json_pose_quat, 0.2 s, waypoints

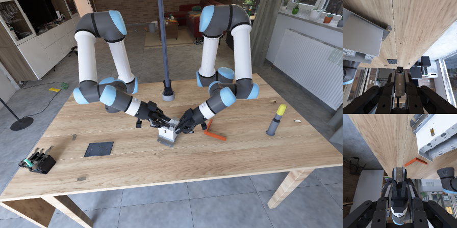R 539 -33 241, 0 79 -62, -100 0 -1, 35. L 540 24 182, -1 -78 -62, 100 2 -4, 16. Camera 1102 -23 760, -76 2 -65, 8 100 -6
{"right": {"position": [0.539, -0.033, 0.241], "rotation": [0.313, -0.637, 0.634, 0.307], "gripper": 0.035}, "left": {"position": [0.540, 0.024, 0.182], "rotation": [0.298, 0.625, 0.649, -0.315], "gripper": 0.016}}

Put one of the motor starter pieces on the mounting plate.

{"right": {"position": [0.539, -0.034, 0.241], "rotation": [0.313, -0.636, 0.635, 0.308]}, "left": {"position": [0.539, 0.018, 0.184], "rotation": [0.311, 0.639, 0.632, -0.308], "gripper": 0.000}}
